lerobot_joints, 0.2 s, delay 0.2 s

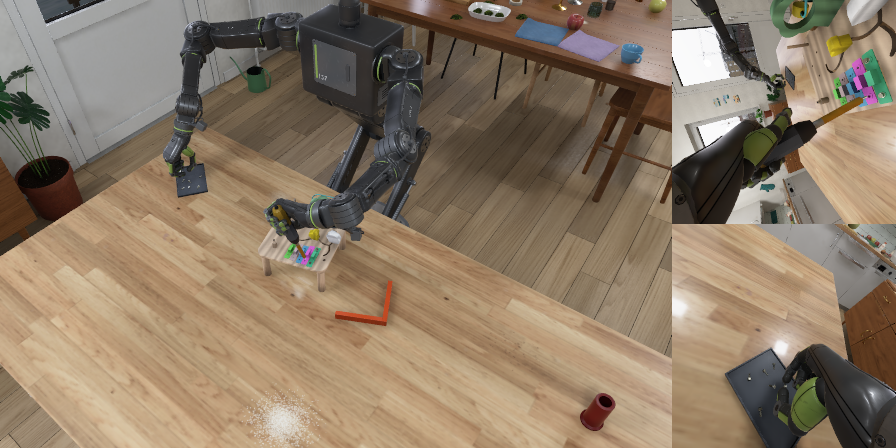R joints 77 64 -95 102 -123 51 -115, 508 -303 792, -10 16 -98, 98 -18 -13, 0, tips 18 36 106, 18 58 108, 7 43 74, -10 40 66, -21 39 59. L joints 77 29 -38 32 107 -86 -147, 688 247 990, 73 -43 -53, 53 85 4, 0, tips 65 -96 79, 21 -33 77, 5 -29 62, -11 -28 57, -27 -37 67. Torso joints 360. Base. Camera 1253 895 1890, -55 -43 -71, -60 80 -2
{"right_j1.pos": 76.5, "right_j2.pos": 64.1, "right_j3.pos": -95.5, "right_j4.pos": 102.3, "right_j5.pos": -123.2, "right_j6.pos": 51.2, "right_j7.pos": -115.4, "right_grip.pos": 0, "right_thumb_x.pos": 17.5, "right_thumb_y.pos": 35.8, "right_thumb_z.pos": 106.1, "right_index_x.pos": 18.3, "right_index_y.pos": 58.4, "right_index_z.pos": 107.6, "right_middle_x.pos": 6.5, "right_middle_y.pos": 43.4, "right_middle_z.pos": 74.3, "right_ring_x.pos": -9.6, "right_ring_y.pos": 40.1, "right_ring_z.pos": 65.7, "right_little_x.pos": -21.3, "right_little_y.pos": 39.4, "right_little_z.pos": 59.3, "left_j1.pos": 76.7, "left_j2.pos": 29.2, "left_j3.pos": -38.1, "left_j4.pos": 31.9, "left_j5.pos": 106.6, "left_j6.pos": -86.3, "left_j7.pos": -146.6, "left_grip.pos": 0, "left_thumb_x.pos": 64.8, "left_thumb_y.pos": -96.1, "left_thumb_z.pos": 78.7, "left_index_x.pos": 21.4, "left_index_y.pos": -33.3, "left_index_z.pos": 77.0, "left_middle_x.pos": 5.2, "left_middle_y.pos": -28.7, "left_middle_z.pos": 61.9, "left_ring_x.pos": -11.0, "left_ring_y.pos": -28.2, "left_ring_z.pos": 57.2, "left_little_x.pos": -27.4, "left_little_y.pos": -36.5, "left_little_z.pos": 66.8, "t1.pos": 359.7, "forward.pos": 0.0, "left.pos": 0.0, "turn_left.pos": 0.0}

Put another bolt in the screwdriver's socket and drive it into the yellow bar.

{"right_j1.pos": 74.4, "right_j2.pos": 64.3, "right_j3.pos": -97.3, "right_j4.pos": 104.9, "right_j5.pos": -135.5, "right_j6.pos": 48.0, "right_j7.pos": -118.2, "right_grip.pos": 1, "right_thumb_x.pos": 17.4, "right_thumb_y.pos": 35.7, "right_thumb_z.pos": 106.1, "right_index_x.pos": 18.2, "right_index_y.pos": 59.2, "right_index_z.pos": 107.4, "right_middle_x.pos": 5.7, "right_middle_y.pos": 43.5, "right_middle_z.pos": 74.3, "right_ring_x.pos": -9.6, "right_ring_y.pos": 40.1, "right_ring_z.pos": 65.8, "right_little_x.pos": -21.1, "right_little_y.pos": 39.5, "right_little_z.pos": 59.4, "left_j1.pos": 76.9, "left_j2.pos": 29.2, "left_j3.pos": -38.2, "left_j4.pos": 31.9, "left_j5.pos": 106.5, "left_j6.pos": -86.4, "left_j7.pos": -146.3, "left_grip.pos": 0, "left_thumb_x.pos": 63.5, "left_thumb_y.pos": -96.0, "left_thumb_z.pos": 79.5, "left_index_x.pos": 21.8, "left_index_y.pos": -32.8, "left_index_z.pos": 72.6, "left_middle_x.pos": 5.2, "left_middle_y.pos": -29.6, "left_middle_z.pos": 59.6, "left_ring_x.pos": -10.9, "left_ring_y.pos": -29.3, "left_ring_z.pos": 54.9, "left_little_x.pos": -27.5, "left_little_y.pos": -37.1, "left_little_z.pos": 64.8, "t1.pos": 359.8, "forward.pos": -0.1, "left.pos": 0.0, "turn_left.pos": 0.0}
